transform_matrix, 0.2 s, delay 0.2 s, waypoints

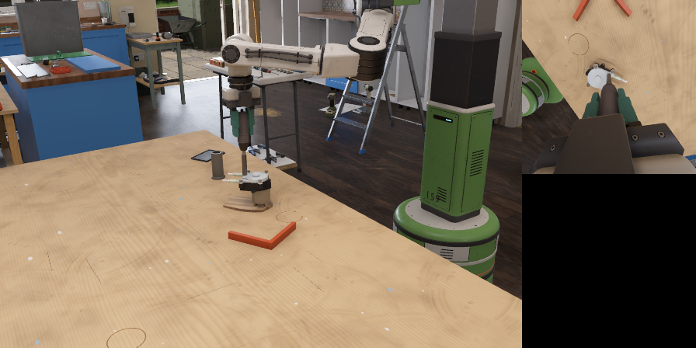R 823 35 238, 1 1 -100, 99 -16 1, 32. Base. Camera 1453 1291 645, -45 -82 -36, -87 49 -4
matrix: 0.161 0.987 0.011 0.823 0.987 -0.161 0.011 0.035 0.012 0.009 -1.000 0.238; gripper: 0.032
base: 0.000 0.000 0.000

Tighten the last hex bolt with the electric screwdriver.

matrix: 0.162 0.987 0.003 0.788 0.987 -0.162 0.000 0.030 0.001 0.003 -1.000 0.245; gripper: 0.000
